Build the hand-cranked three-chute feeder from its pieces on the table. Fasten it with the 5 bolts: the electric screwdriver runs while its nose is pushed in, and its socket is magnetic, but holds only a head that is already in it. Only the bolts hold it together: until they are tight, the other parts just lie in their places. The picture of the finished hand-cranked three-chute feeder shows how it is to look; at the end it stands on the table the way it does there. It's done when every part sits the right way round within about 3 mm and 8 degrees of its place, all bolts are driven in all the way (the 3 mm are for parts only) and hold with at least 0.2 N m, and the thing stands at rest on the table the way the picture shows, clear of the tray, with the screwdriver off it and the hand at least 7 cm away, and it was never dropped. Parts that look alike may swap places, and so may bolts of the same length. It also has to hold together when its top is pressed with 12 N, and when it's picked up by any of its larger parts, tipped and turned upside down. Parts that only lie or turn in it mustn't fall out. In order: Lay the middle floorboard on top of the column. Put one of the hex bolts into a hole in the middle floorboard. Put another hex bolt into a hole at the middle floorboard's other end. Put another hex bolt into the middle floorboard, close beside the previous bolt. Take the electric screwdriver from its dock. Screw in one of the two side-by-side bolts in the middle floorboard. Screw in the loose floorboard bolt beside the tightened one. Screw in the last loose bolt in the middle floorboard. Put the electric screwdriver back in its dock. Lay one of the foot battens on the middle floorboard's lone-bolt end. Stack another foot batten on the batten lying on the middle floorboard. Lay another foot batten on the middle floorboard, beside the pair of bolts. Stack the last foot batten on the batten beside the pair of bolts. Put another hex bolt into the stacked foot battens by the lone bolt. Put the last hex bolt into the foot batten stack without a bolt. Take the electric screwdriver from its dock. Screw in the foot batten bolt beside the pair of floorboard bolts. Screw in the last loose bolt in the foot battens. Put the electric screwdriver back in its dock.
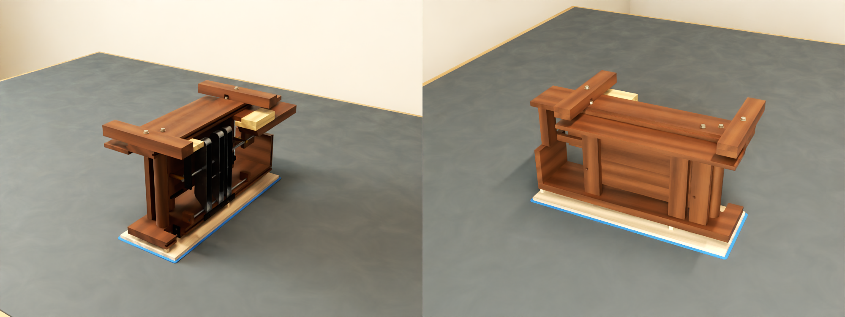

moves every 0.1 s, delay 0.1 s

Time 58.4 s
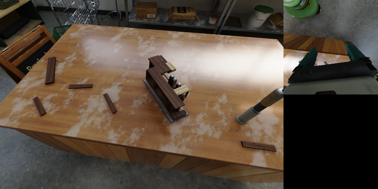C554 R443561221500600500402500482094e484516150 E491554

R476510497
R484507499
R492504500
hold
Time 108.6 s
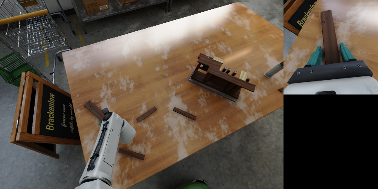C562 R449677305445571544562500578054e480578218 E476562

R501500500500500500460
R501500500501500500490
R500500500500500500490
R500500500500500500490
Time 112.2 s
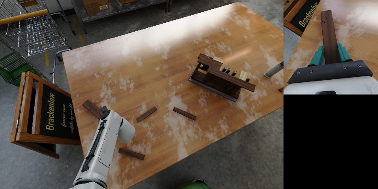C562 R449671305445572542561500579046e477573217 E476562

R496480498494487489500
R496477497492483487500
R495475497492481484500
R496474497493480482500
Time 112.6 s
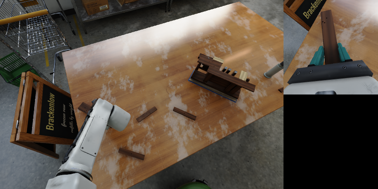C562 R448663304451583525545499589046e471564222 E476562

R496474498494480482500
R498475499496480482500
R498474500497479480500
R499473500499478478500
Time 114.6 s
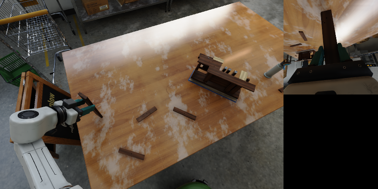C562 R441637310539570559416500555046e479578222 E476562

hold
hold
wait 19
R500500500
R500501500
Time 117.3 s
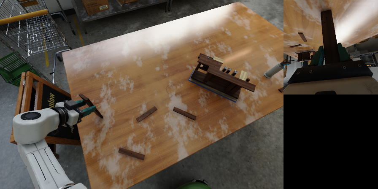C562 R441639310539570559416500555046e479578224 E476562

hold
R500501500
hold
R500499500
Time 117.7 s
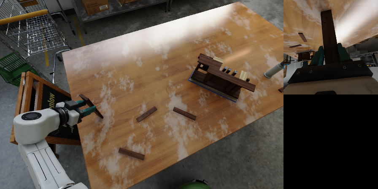C562 R441639310539570559416500555046e479578224 E476562

hold
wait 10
R501500500500500500517
hold
R500500500
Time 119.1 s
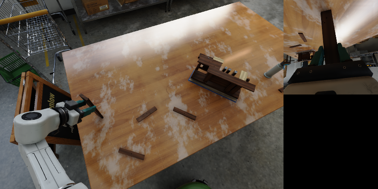C562 R441639310539570559416500555046e479578224 E476562

hold
hold
hold
hold
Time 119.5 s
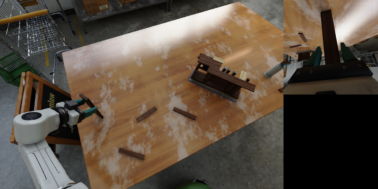C562 R441639310539570559416500555063e479578224 E476562

R501499500499500501500
R501499500497500502500
R500499500494500504500
R500498501490500506500
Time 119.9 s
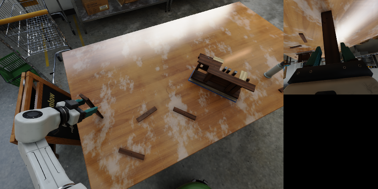C562 R441639310538572558416500555063e479578223 E476562

R501496501486500509500
R501496501483500511500
R501496501480500514500
R501496502477500516500
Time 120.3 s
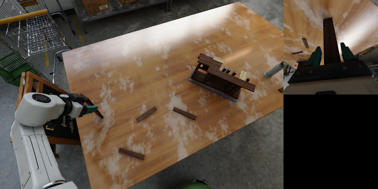C562 R441638311526588540416500555063e475572223 E476562

R502497502473500518500e482462528
R502498501470500519500
R501499501469500520500
R500500500469500520500
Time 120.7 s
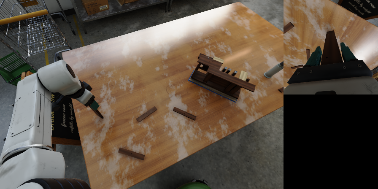C562 R442637311501600501417500555063e469558233 E476562

R500501500471500519500
R500501501474500518500
R501502501477500516500
R502503501480500513500e523503550
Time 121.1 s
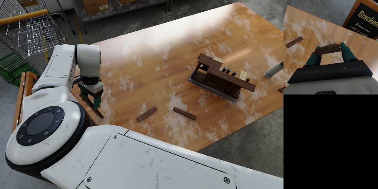C562 R442638312474589463417499555063e471551258 E476562

R502503501484499510500
R501502501487499508500
R501502500491500506500
R501500501495501503500
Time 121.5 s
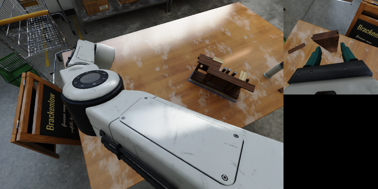C562 R442640312464575445416500555063e481554275 E476562

R500500500497500502500
hold
R501500500500500500500
hold
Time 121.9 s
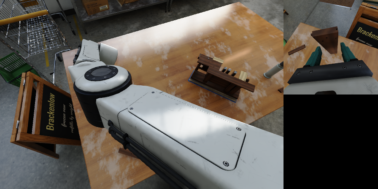C562 R442640312461571441416500555063e484555279 E476562

R500500500
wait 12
R500499500500500500460
R500499500500500500460
R500499500500500500460
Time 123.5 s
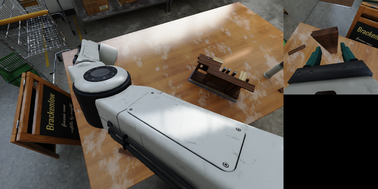C562 R442640312461571442416500555063e483555279 E476562

R500500499500500500460
R500500499500500500460
R500500500500500500460
R501500500500500500490
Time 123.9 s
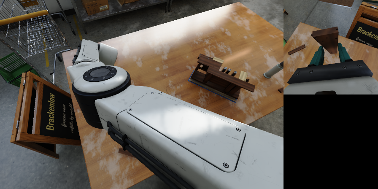C562 R442640312461571442417500555046e483555279 E476562

R501500500500500500490
R500500500500500500490
hold
hold
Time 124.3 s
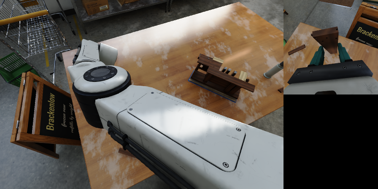C562 R442640312461571441416500555046e483555279 E476562

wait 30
R500493499
R500485499501500499500
R500480501505500496500
R502479503510500493500
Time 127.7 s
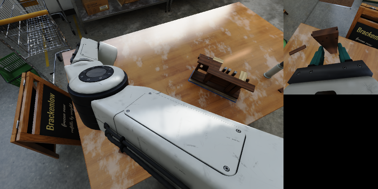C562 R442637312461572442417500555046e481553277 E476562

R503482504518500488500e472481460
R504485505526500483500
R505486506530499479500
R506484508532499478500
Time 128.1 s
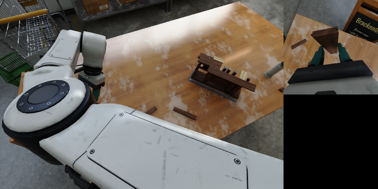C562 R443628314475589462417500555046e471544261 E476562

R506483508533500478500
R506481508533500478500e498521441
R505479509533500478500
R505478509533500479500
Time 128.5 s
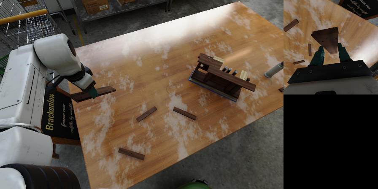C562 R446621317505600508416500555046e466550235 E476562

R504479508532499480500
R504480506529499481500
R503485504522500485500
R502490502514500491500e509516495
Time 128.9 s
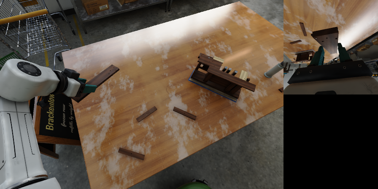C562 R447613320529584546416500554046e472565221 E476562

R501494501507500496500
R500498501503500498500
hold
hold
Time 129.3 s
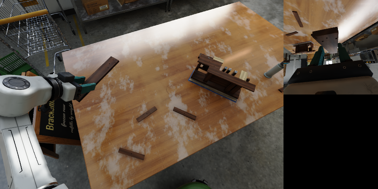C562 R448609321538571560416500555046e474570220 E476562

hold
hold
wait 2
B500498500
B500491500
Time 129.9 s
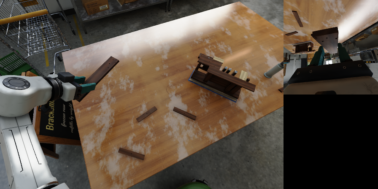C562 R448610321539570560416500555046e474570220 E476562

R501499500 B500481500
B500471501
B500462501
B500453501
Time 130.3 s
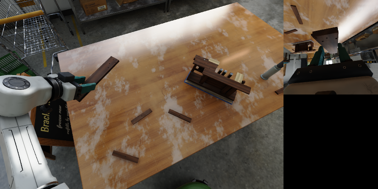C562 R448610321539570560416500555046e473570219 E476562

B500447502
B500442502
B500439502
B500438502
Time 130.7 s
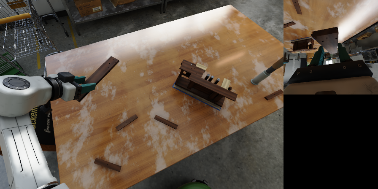C562 R448610321539570560416500555046e472570219 E476562

B500438501
B500441501
B500446501
B500453501
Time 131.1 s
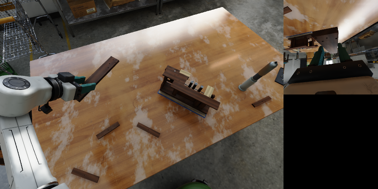C562 R448610321539570560416500555046e472570219 E476562

B500461501
B500469501
B500480501
B500491500
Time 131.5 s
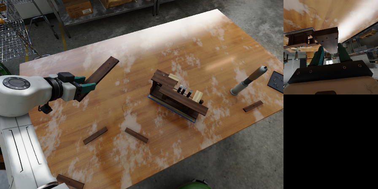C562 R448610321539570560416500555046e473570220 E476562

hold
hold
hold
hold
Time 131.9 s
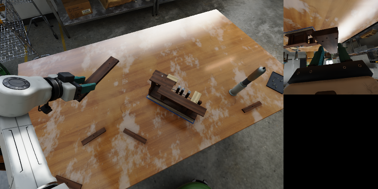C562 R448610321539570560416500555046e474570220 E476562

hold
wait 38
R501500500
R507501501500503500500
R515502502500507500500
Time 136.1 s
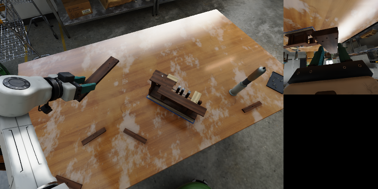C562 R448610321539570560416500555046e475570220 E476562

R530505504500513500500
R543508505500518500500
R551510507500522500500e502505514
R555511507500525499500
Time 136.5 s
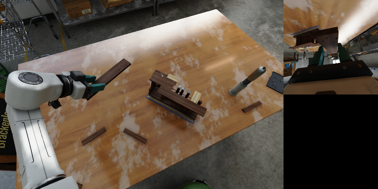C562 R457611323546570554424500566046e476572223 E476562

R556511507500526499500
R556511507500525500500e502503523
R555510507500525500500
R554510506500525500500
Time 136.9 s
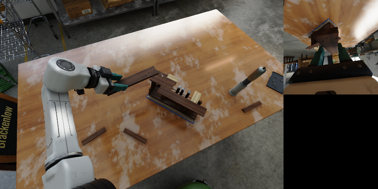C562 R483617326564570531457500590046e476574231 E476562

R555510506500525500500e506503531
R555510505500525500500
R554510505500525499500e508501535
R554511505500525499500
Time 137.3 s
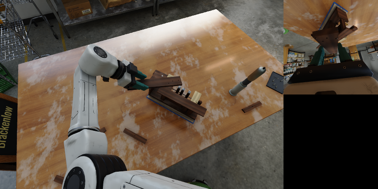C562 R507621329571571505493500600046e479575244 E476562

R552510505500524500500
R552510505500524500500e516498542
R549509505500523500500
R544509506500521500500
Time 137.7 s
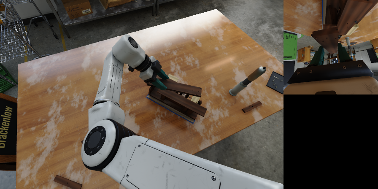C562 R530626331568570479529500596046e484575261 E476562

R532514504500516500500
R521517502500510500500
R510516500501505500500
R504512500
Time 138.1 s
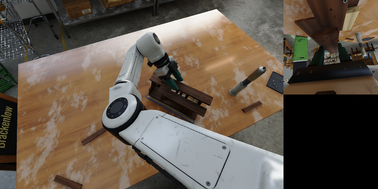C562 R543631332561570464551500586046e493576275 E476562

R500506500
hold
hold
hold
hold
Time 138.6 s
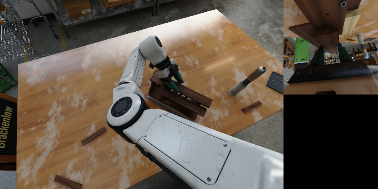C562 R545635332560571463553500585046e494577275 E476562

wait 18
R499501500499500500500
R498504500
R498506500
R499505500500500499500
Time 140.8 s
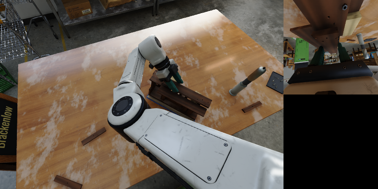C562 R544637332560570462553501585046e494577275 E476562

R500503500
hold
R501501500
R500502500
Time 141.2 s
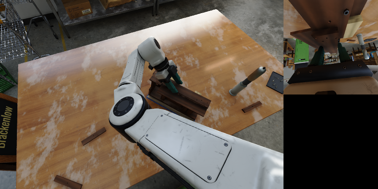C562 R544638333561570462553500585046e495578276 E476562

R500502500
R500501501
hold
hold
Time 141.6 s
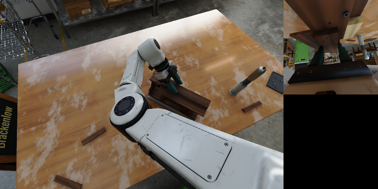C562 R544639333561570462553500585046e496578276 E476562

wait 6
R500500500500500501514
R500500500500500501509
R500500500500500500500
hold
hold
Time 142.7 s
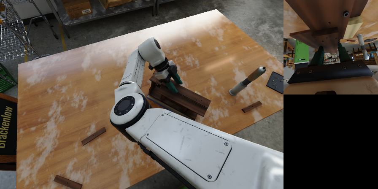C562 R544639333560570462553500585046e496578276 E476562

R500500500
R500499500
R500491500
R500480500e492491500
R500470501
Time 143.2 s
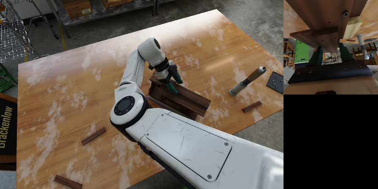C562 R544638333560570462553500585055e495578276 E476562

R499462500
R500455499
R500452499e487482500
R501461499
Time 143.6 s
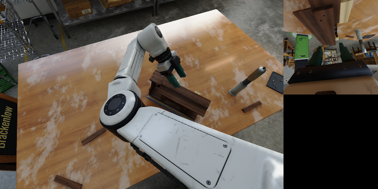C562 R544622333560570462553500585055e490572275 E476562

R500474499
R500487500
hold
R500499500
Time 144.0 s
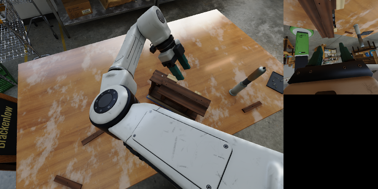C562 R544610333561570462553500585055e487567275 E476562

hold
hold
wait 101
B500498500
B500492500
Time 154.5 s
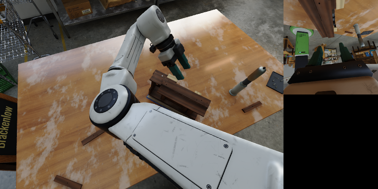C562 R544610333561570462553500585055e487567275 E476562

B500484500
B499476499
B499468499
B499461499
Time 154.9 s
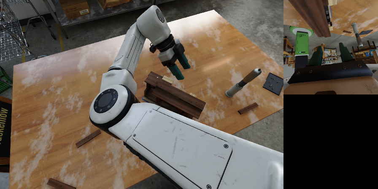C562 R544610333561570462553500585055e486567275 E476562

B499455499
B499450499
B499445498
B499441498
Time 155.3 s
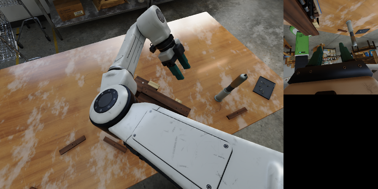C562 R544610333561570462553500585055e488567275 E476562

B499439499
B499438498
B499439498
B499440499
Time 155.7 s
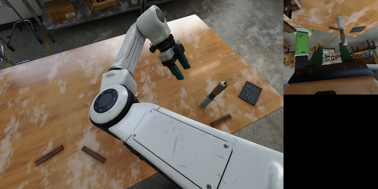C562 R544610333561570462553500585055e487567275 E476562

B498443498
B498447498
B499451499
B500457499
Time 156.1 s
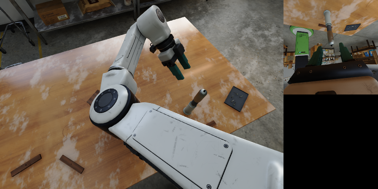C562 R544610333561570462553500585055e485568274 E476562

B499464499
B499472499
B500480499
B500488500
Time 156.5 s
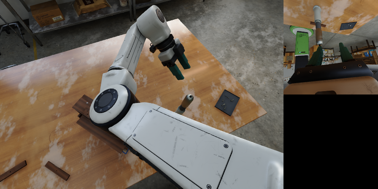C562 R544610333561570462553500585055e486568275 E476562

hold
hold
hold
hold
